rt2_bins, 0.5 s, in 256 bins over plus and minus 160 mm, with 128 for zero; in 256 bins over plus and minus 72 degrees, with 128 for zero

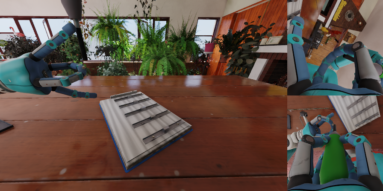R 427 -10 324, 0 0 -100, -94 -35 0, 26, tips 0 -20 122, 20 0 122, 0 19 122, -21 0 122. L 431 -4 174, -1 -100 2, 97 0 25, 0, tips 0 5 111, 75 0 122, 0 -5 111, -84 0 118. Base. Head -24 25. Camera 162 -37 218, 83 -36 -42, -40 -92 0

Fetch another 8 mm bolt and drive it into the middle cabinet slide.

0 128 128 128 128 128 128 232 128 128 127 128 128 128 128 128 127 128 128 128 127 124 134 128 128 128 254 128 128 128 128 128 128 128 128 128 128 128 128 128 128 128 128 128
